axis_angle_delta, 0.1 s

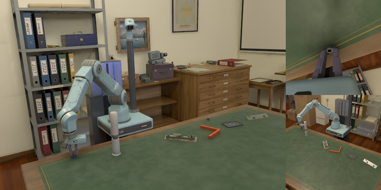R 421 -442 27, 0 1 -100, -32 -95 -1, 17. Base. Camera 1634 -710 608, -84 49 -24, 51 86 -4

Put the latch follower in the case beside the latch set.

position: 0.0 0.0 0.3; gripper: 1.3
base: 0.0 0.0 0.0
